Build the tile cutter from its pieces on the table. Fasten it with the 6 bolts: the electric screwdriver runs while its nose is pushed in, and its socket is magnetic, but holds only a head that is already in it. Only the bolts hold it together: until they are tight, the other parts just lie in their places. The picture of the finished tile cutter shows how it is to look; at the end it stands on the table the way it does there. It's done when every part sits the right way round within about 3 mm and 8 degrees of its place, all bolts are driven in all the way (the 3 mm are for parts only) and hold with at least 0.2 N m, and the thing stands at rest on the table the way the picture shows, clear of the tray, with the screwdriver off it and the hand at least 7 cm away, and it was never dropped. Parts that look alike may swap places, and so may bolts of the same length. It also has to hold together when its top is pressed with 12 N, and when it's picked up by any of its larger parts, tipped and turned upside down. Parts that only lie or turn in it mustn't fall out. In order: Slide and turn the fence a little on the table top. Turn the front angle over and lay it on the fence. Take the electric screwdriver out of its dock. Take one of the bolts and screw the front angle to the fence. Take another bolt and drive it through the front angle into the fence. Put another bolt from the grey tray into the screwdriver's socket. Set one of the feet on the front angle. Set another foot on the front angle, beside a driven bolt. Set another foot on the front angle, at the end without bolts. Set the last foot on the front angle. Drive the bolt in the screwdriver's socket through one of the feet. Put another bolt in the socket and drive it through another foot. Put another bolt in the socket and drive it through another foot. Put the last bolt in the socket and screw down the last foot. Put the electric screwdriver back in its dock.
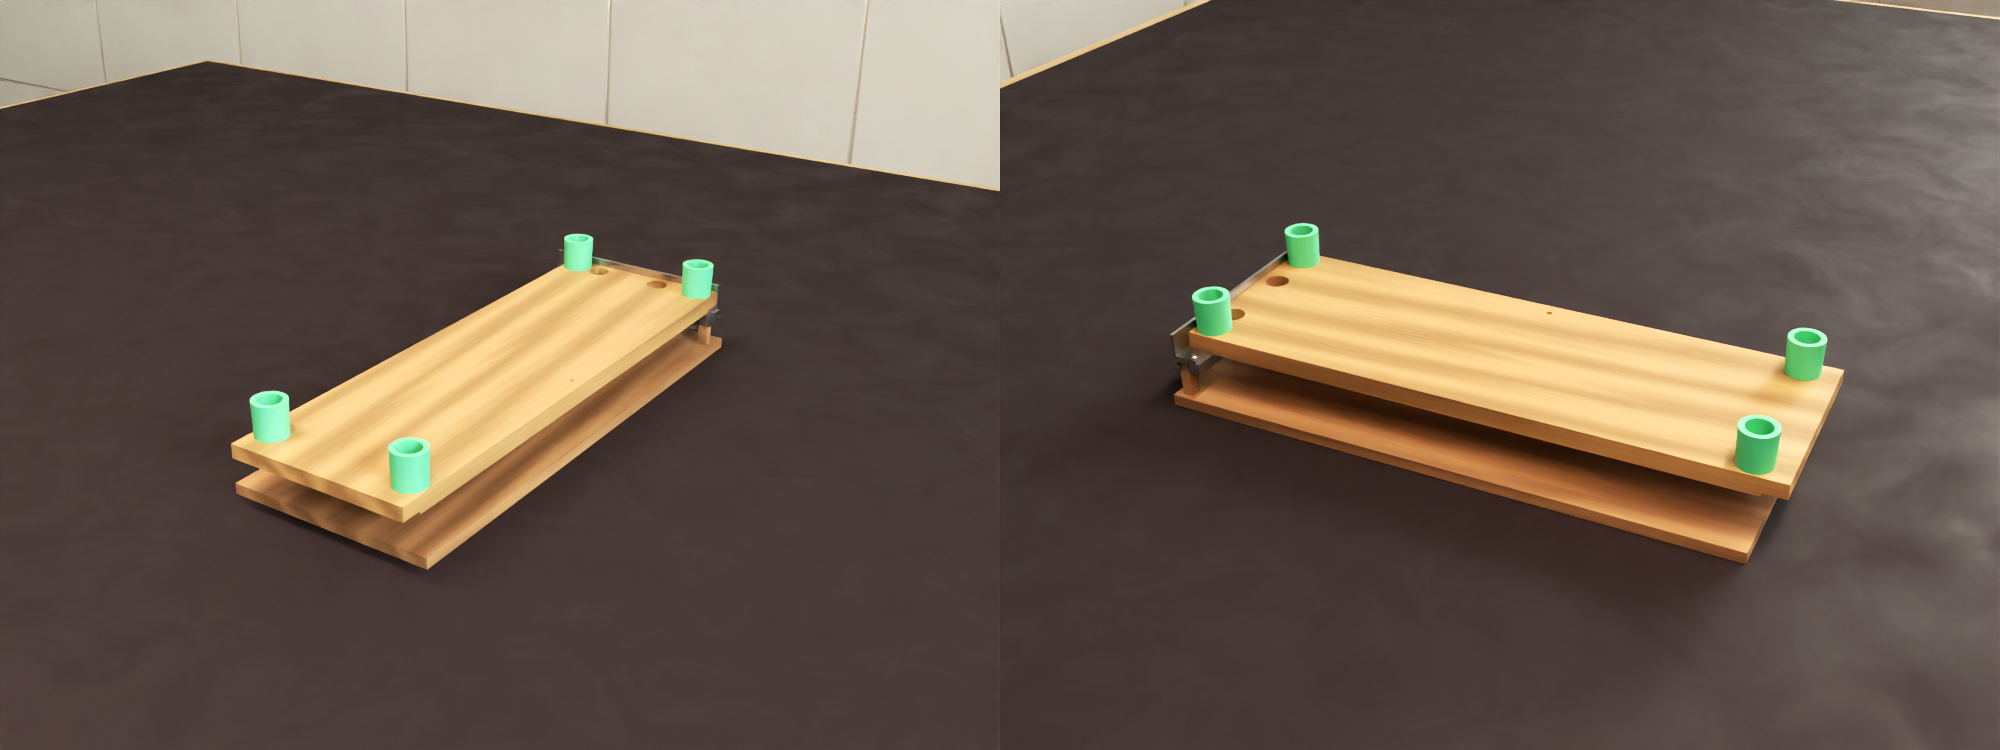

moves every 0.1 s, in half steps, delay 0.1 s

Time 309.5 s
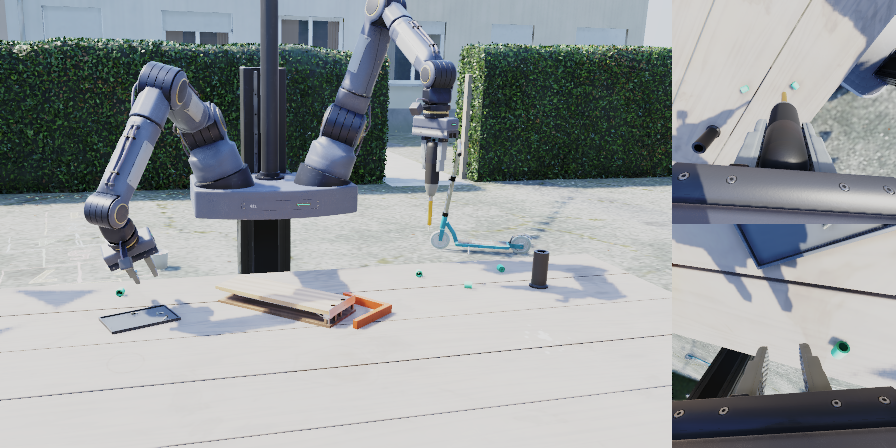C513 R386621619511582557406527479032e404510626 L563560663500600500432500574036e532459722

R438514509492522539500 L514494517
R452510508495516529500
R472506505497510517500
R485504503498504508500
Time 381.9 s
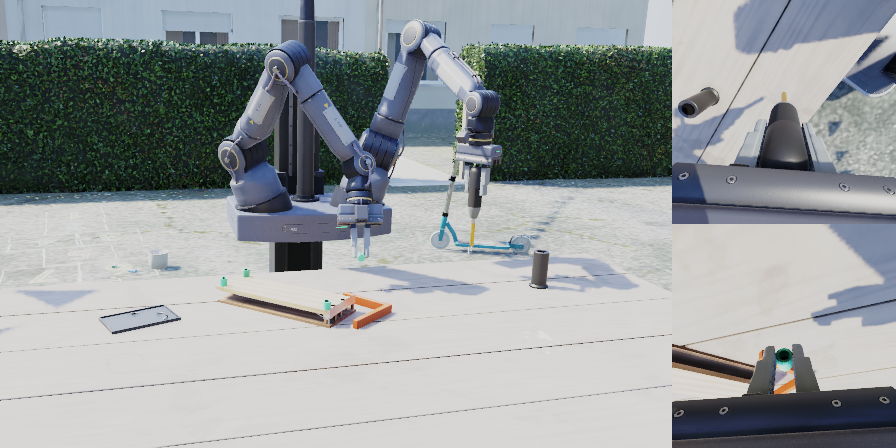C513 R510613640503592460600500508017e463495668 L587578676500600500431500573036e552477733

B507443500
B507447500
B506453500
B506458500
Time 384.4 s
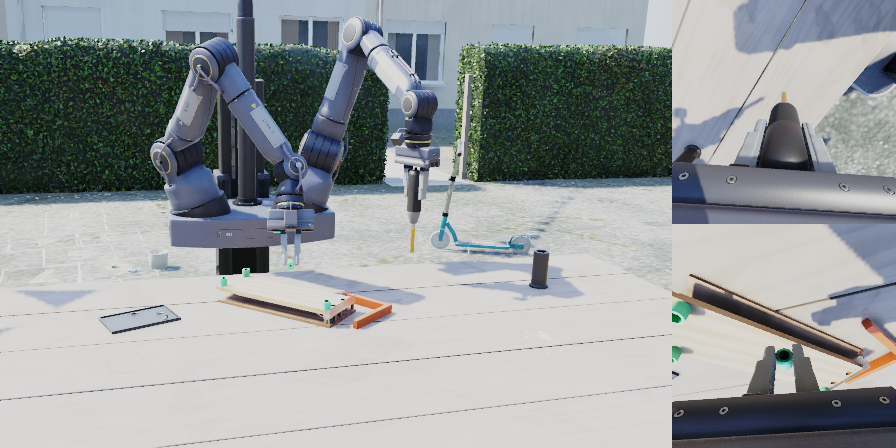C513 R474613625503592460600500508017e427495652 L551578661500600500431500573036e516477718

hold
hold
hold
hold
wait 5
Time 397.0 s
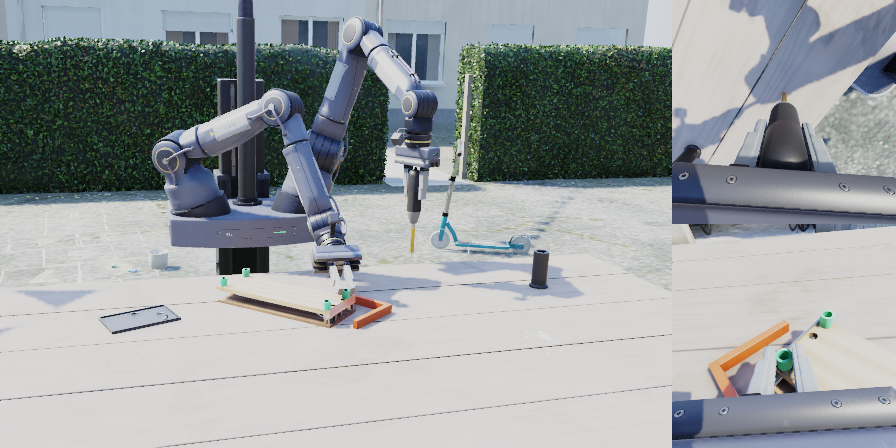C513 R507619598523544413403499474017e465524672 L551578661500600500431500573036e516477718

hold
hold
hold
hold
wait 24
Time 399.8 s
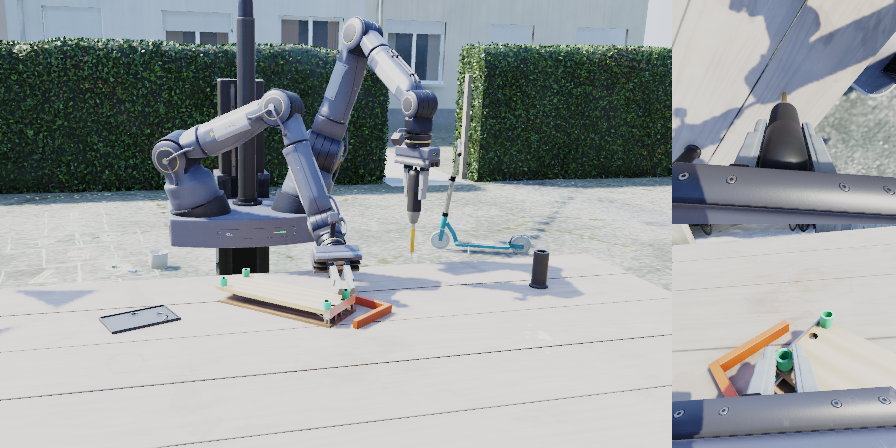C513 R507619598523544413403499474017e465524672 L551578661500600500431500573036e516477718

hold
hold
hold
hold
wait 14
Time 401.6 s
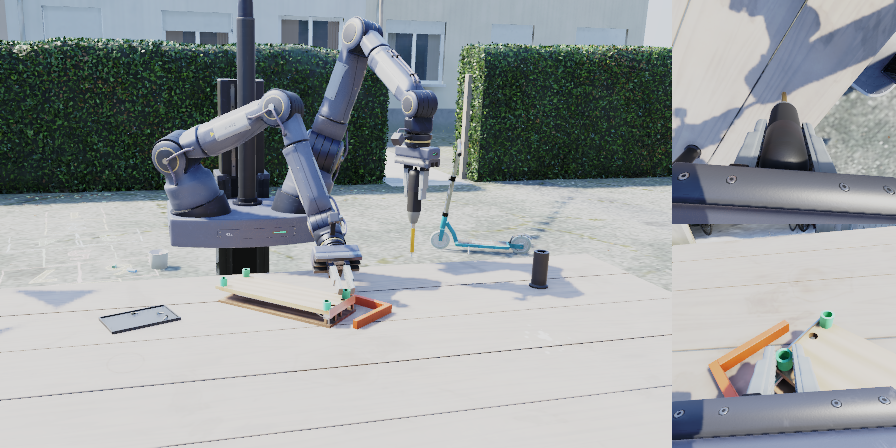C513 R507619598523544413403499474017e465524672 L551578661500600500431500573036e516477718

hold
hold
hold
hold
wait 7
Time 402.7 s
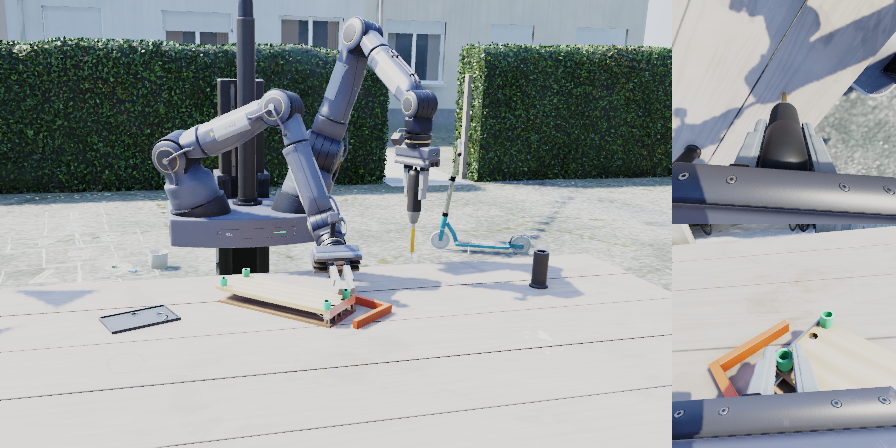C513 R507619598523544413403499474017e465524672 L551578661500600500431500573036e516477718

hold
hold
hold
hold
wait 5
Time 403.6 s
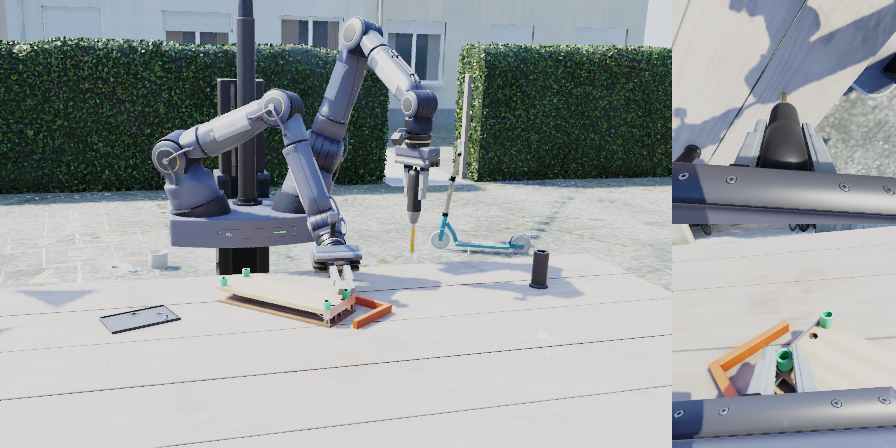C513 R507619598523544413403499474017e465524672 L551578661500600500431500573036e516477718

hold
hold
hold
hold
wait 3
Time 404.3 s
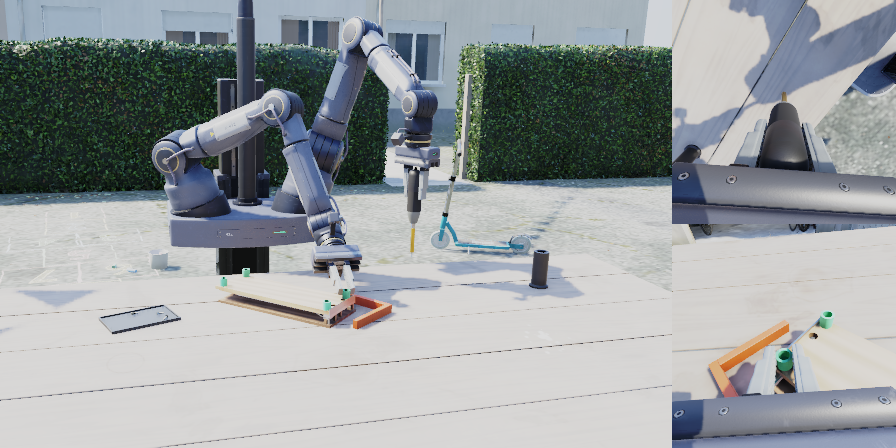C513 R507619598523544413403499474017e465524672 L551578661500600500431500573036e516477718

hold
hold
hold
hold
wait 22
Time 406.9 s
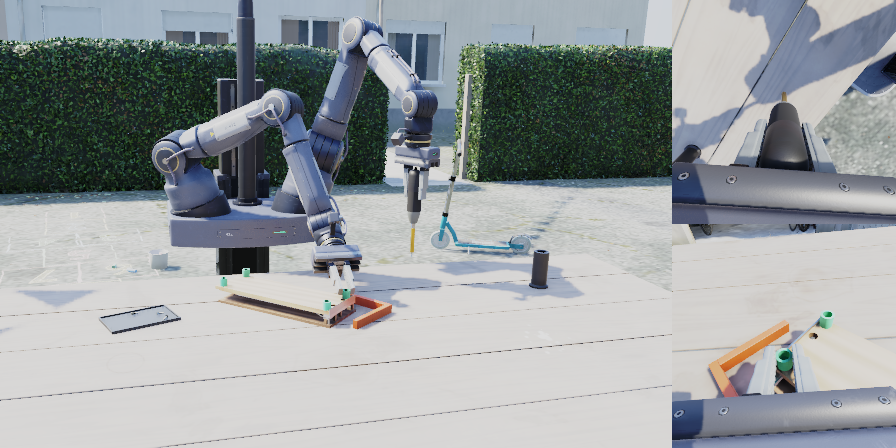C513 R507619598523544413403499474017e465524672 L551578661500600500431500573036e516477718

hold
hold
hold
hold
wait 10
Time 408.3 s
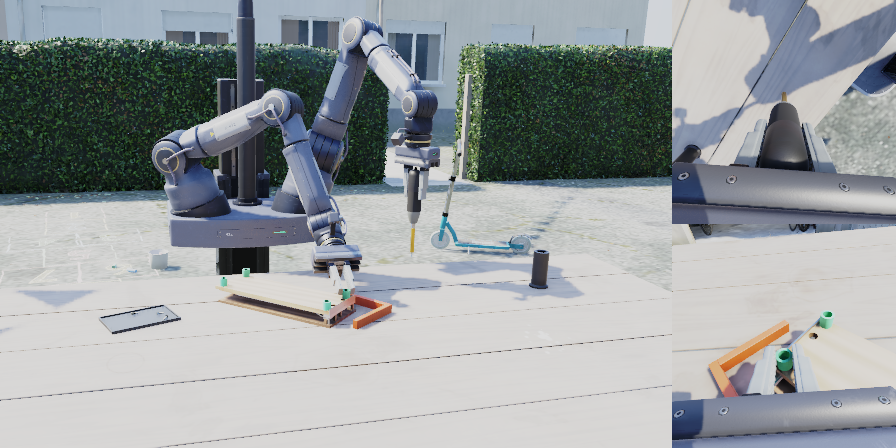C513 R507619598523544413403499474017e465524672 L551578661500600500431500573036e516477718

hold
hold
hold
hold
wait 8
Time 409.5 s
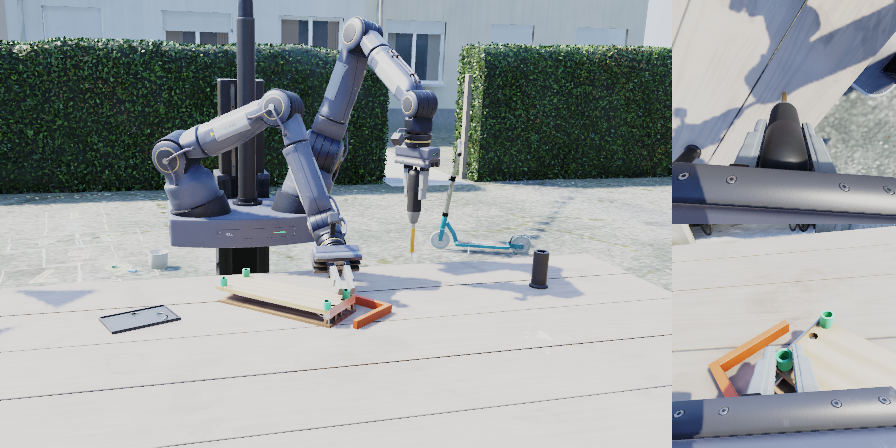C513 R507619598523544413403499474017e465524672 L551578661500600500431500573036e516477718

hold
hold
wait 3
R497504501500500500515
R497504501500500500512
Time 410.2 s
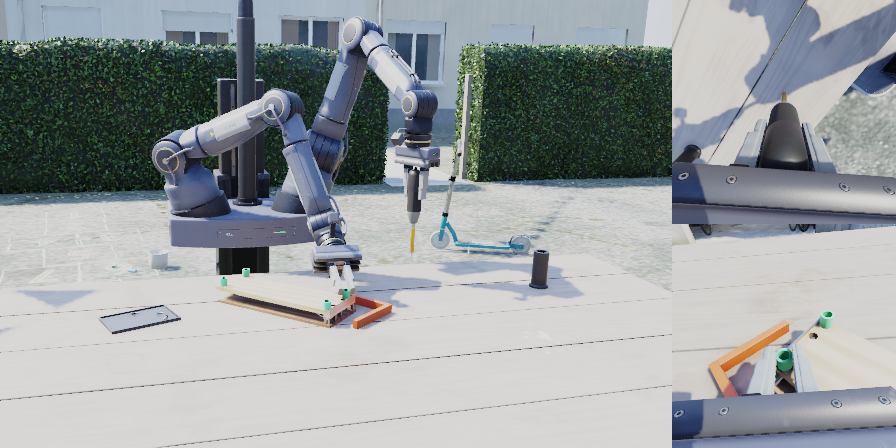C513 R507619598523544413403499474017e465524672 L551578661500600500431500573036e516477718

hold
hold
R499498502
hold
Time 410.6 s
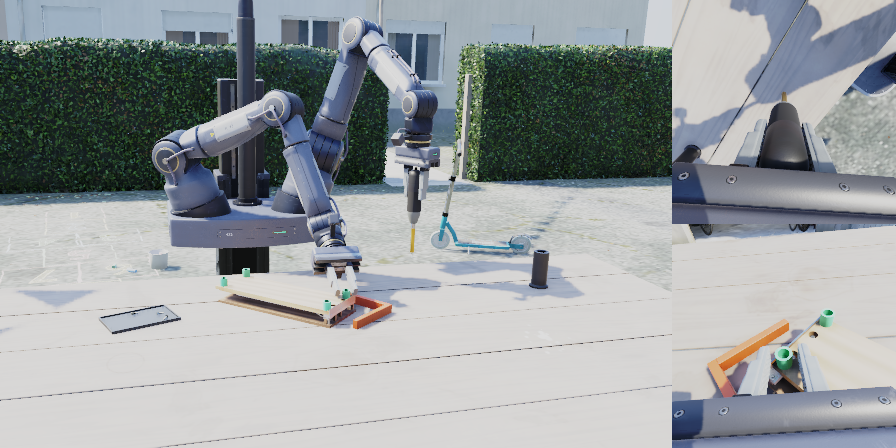C513 R507620598523544413403499474029e465524672 L551578661500600500431500573036e516477718

R498492503
R495480504
R493460505
R491438500502502501500
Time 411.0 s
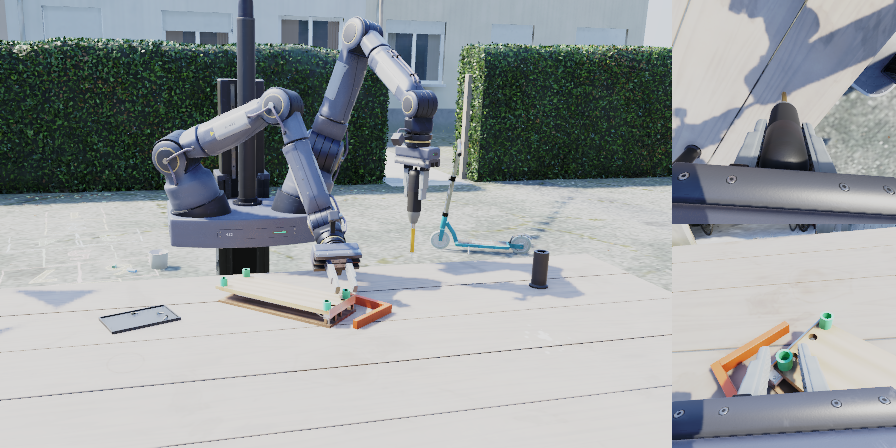C513 R506616598523544413403499474029e464521673 L551578661500600500431500573036e516477718

R489420487503504499500 L495496502
R487410474503506499500 L488494500
R485406466503508499500 L480492495
R487410465505508498500 L467490493
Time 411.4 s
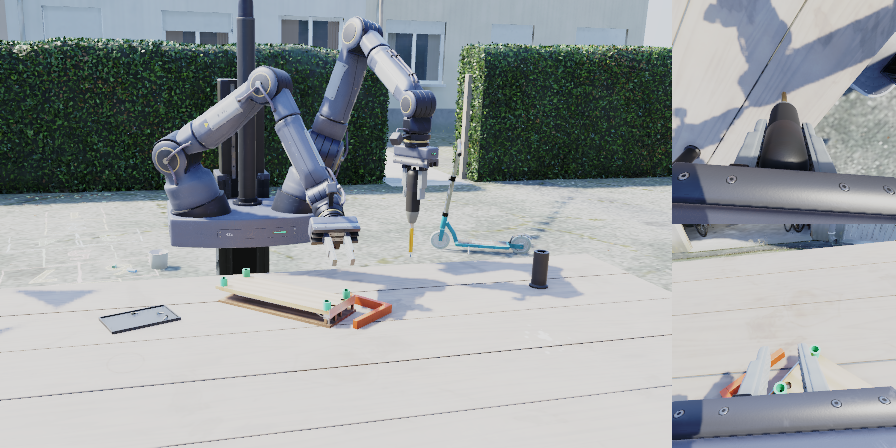C513 R504597594519546414402500478029e455507673 L549577660500600500431500573036e516477718

R488408464505508498503 L454486488
R489406466504506500500 L440480485
R488404468503506499500 L432478482
R488404468504508497500 L428480480
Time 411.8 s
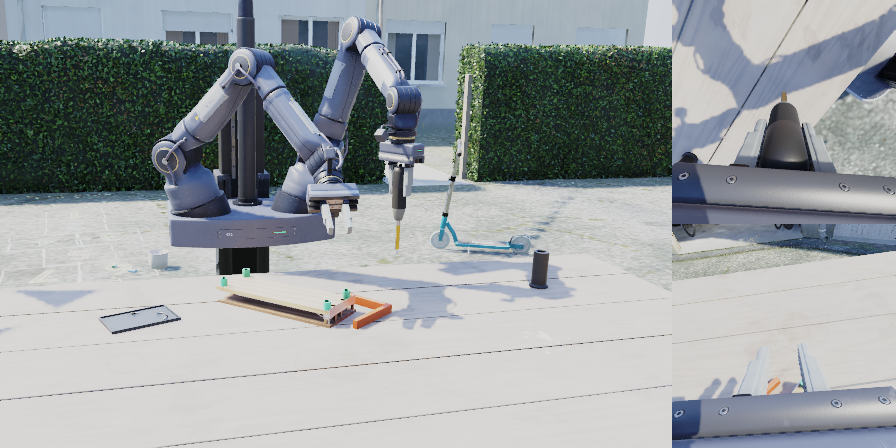C513 R502577586515549414401501483032e444497670 L537574657500600500431500573036e515476722

R485406466505510498495 L428484480
R478410462507510499500 L429486483
R462428458510514499494 L430486486
R438462459514524496504 L429484483
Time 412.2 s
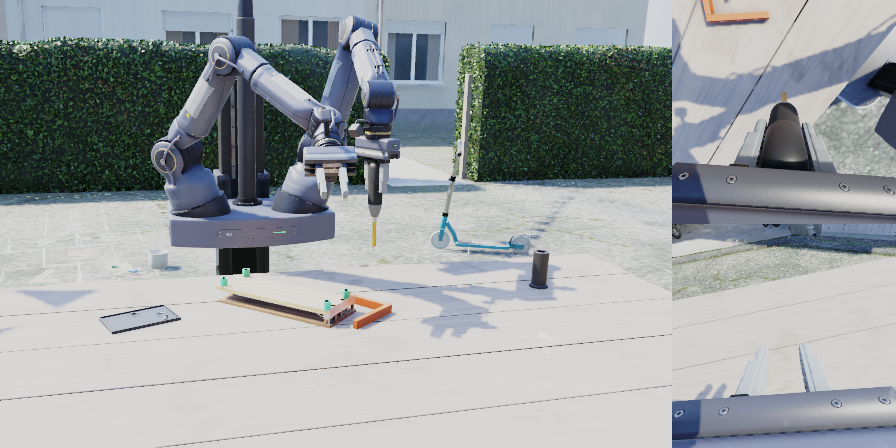C513 R497558577508554417400503492027e433491665 L522572653500600500431500573036e513476722

R423492461516530495508 L429484479
R418508466519530495500 L429486479
R419516473521530496500 L430490481
R419518482521530496500 L429496483
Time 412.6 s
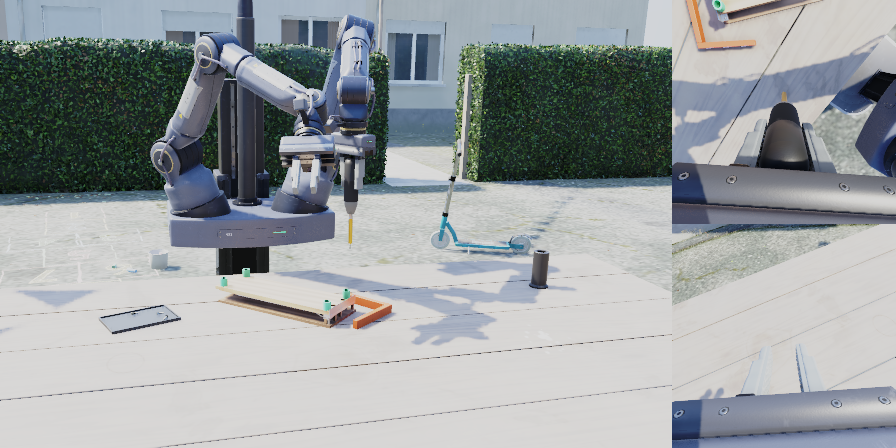C513 R480559570493566425401506515025e426491659 L506569649500600500431500573036e511475719

R422518488520530493497 L429498483
R421518490520530493500 L426498481
R422518493520530493500 L426498481499500502500e467496470
R423516498521530491500 L427500482
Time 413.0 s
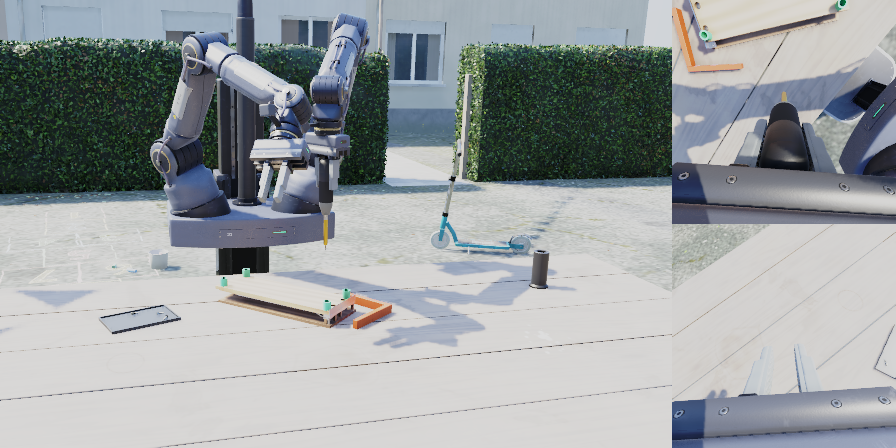C513 R463563568481577439408508538022e420491654 L491570645500600500431500573036e505475713

R427514503521530491500 L430500481
R426512502521530491500 L428502480
R430510502520528488497 L429504483
R431508505520530488500 L431508484
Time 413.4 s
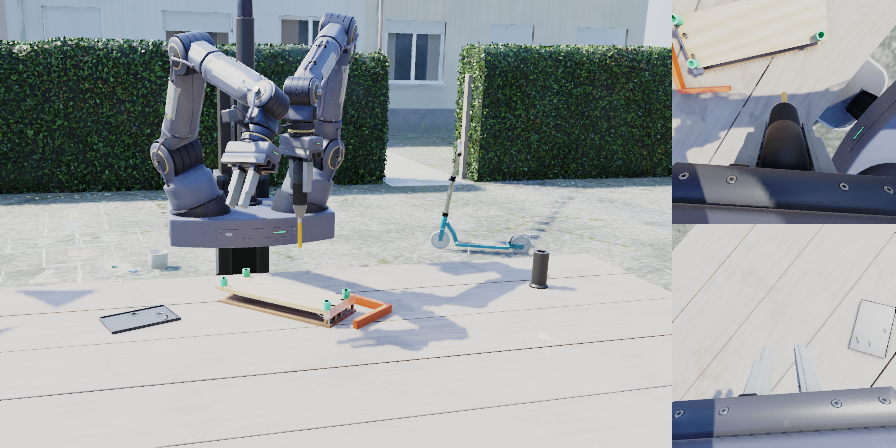C513 R447566568477587457419507559022e412491650 L475571641500600500431500573036e497475706

R436506508519530487496 L434508486
R436504508519530487506 L434510486
R437502510519528486500 L431510484
R439498511518528485500 L432512482
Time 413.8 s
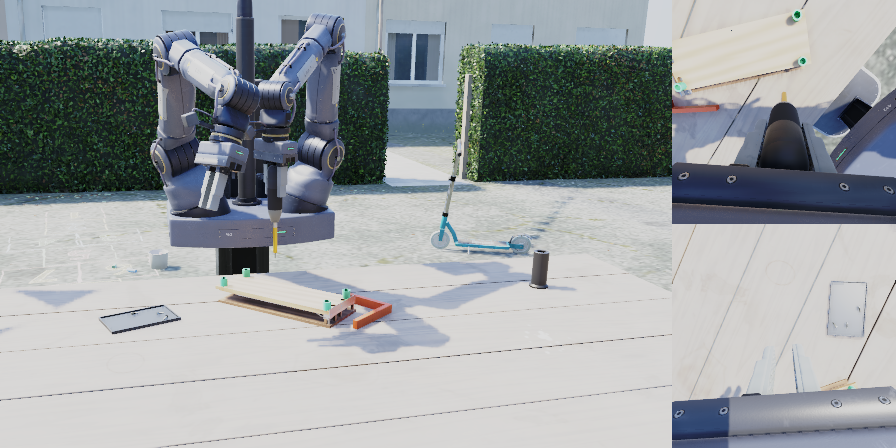C513 R433567570479595475435505576018e404491647 L460574637500600500431500573036e489476699

R443496512516528484500 L437510485
R446496515516528484500 L447508488
R446504518516528484500 L461504492
R447520521514528483500 L474502497
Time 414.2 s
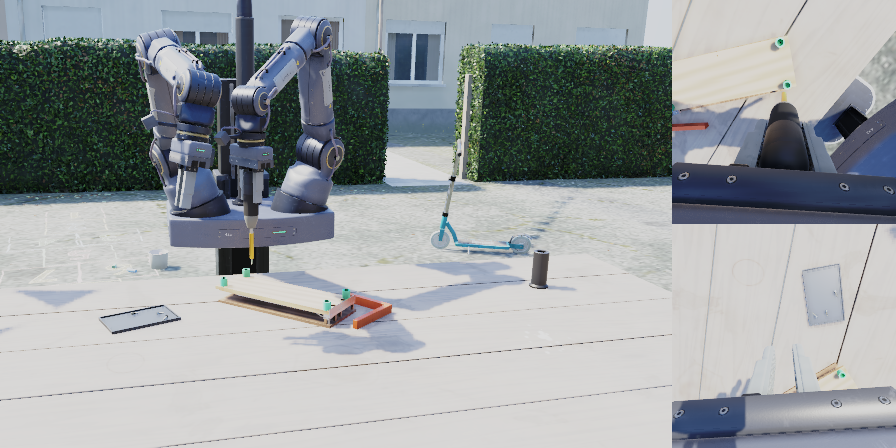C513 R421568573488599491453503588018e395490646 L448577635500600500431500573036e481479694

R454546525511522485500 L487498499
R469574531505514491500
R480594535502508497500
R484596532502504497500
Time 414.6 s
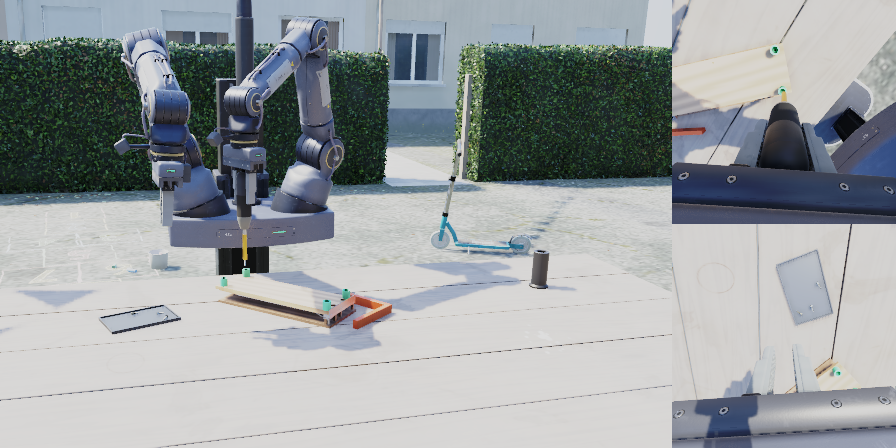C513 R413583578495600497465501594018e389491646 L446577634500600500431500573036e480479693

R481594530502504497500
R482590529502504497500 L501498503
R484592528502504497500
R489594528502506497500
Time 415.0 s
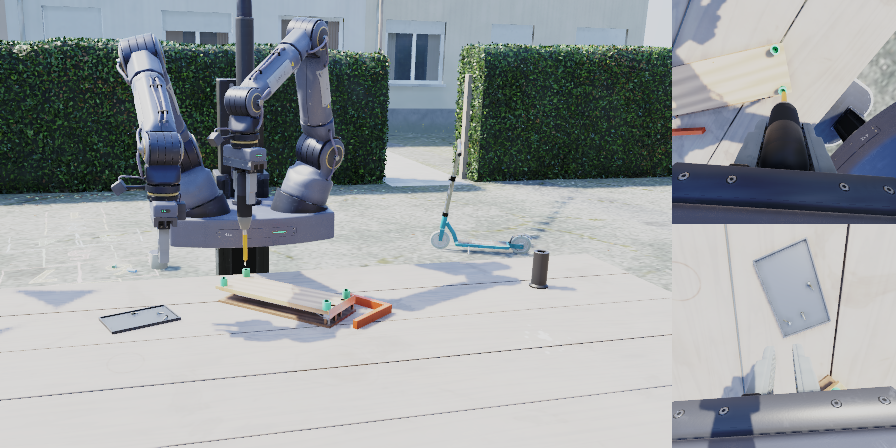C513 R409604584498600499468500595018e387495641 L446577634500600500431500573036e480479693

R491588529501506498500
R487582532501504498500
R486572529501504498500
R491548520499502497500
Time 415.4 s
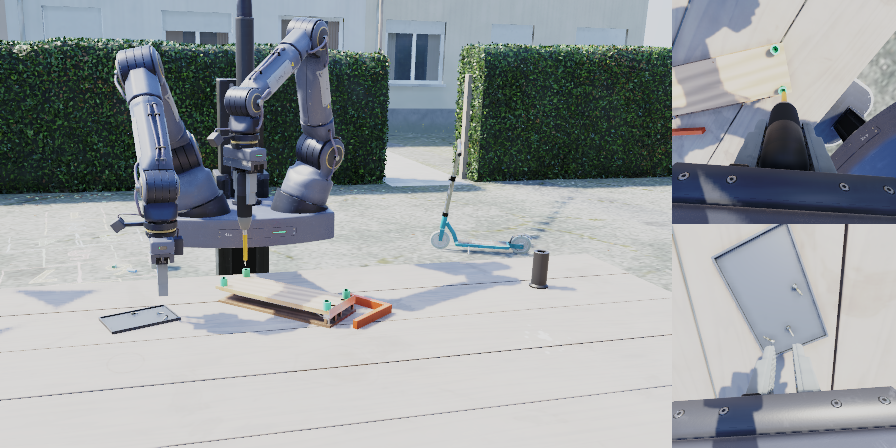C513 R406623590499600500472499596018e388502635 L446577634500600500431500573036e480479693

R497526514
hold
hold
hold
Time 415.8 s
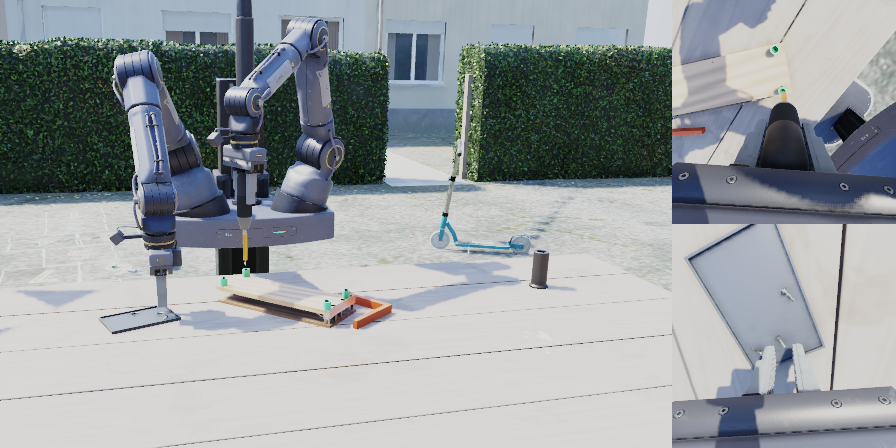C513 R406626592500600500472500596018e388503633 L446577634500600500431500573036e480479693

hold
hold
hold
hold
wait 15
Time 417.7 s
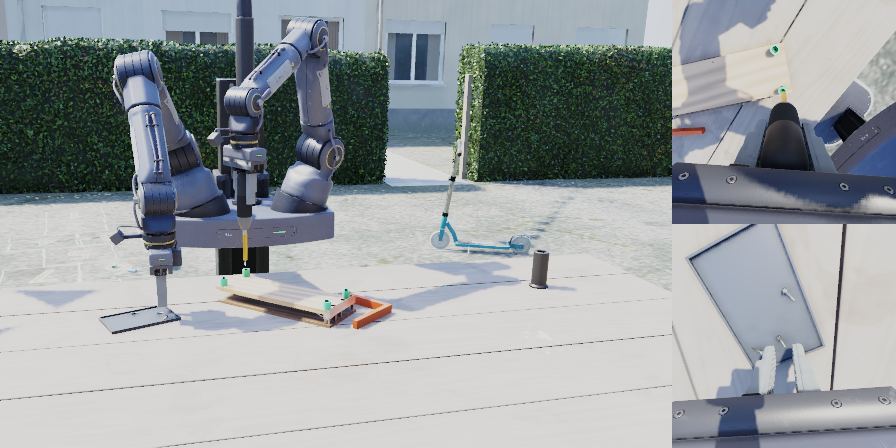C513 R406626592500600500472500596018e388503633 L446577634500600500431500573036e480479693

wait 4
L501498503
L503502502
L503508502
L504512500
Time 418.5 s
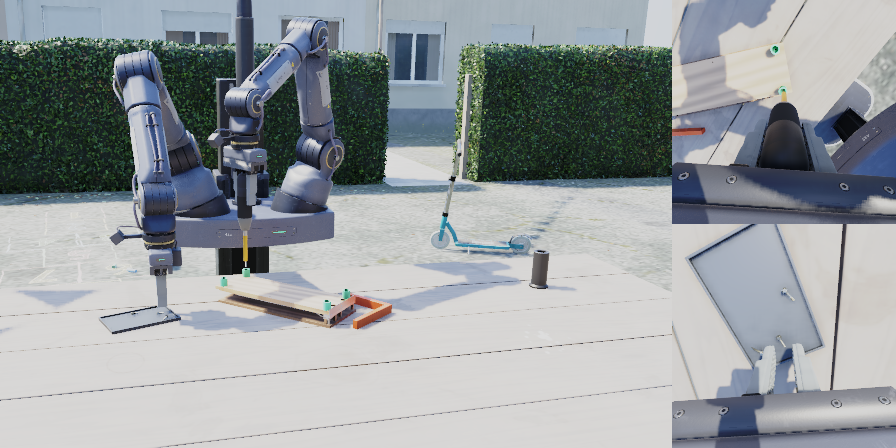C513 R406626592500600500472500596018e388503633 L447578634500600500431500573036e480479693

L504512500
L502508501
L501506503
L501506503
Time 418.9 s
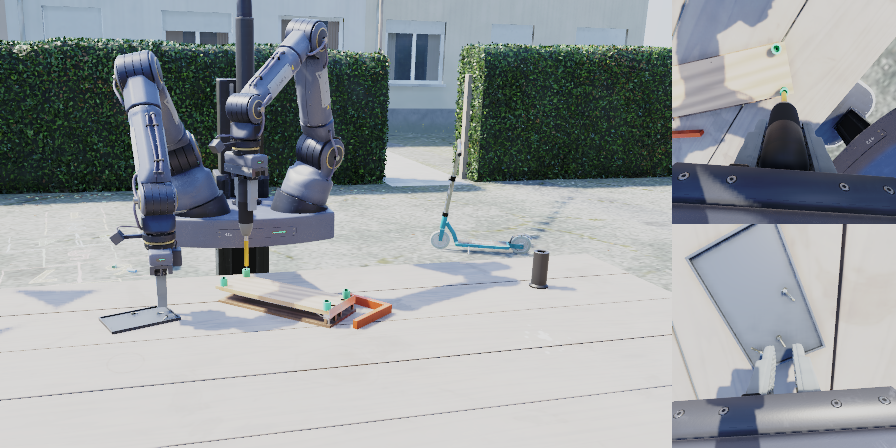C513 R406626592500600500472500596018e388503633 L447581634500600500431500573036e479480692

L501504503
L501502503
L501500503
hold
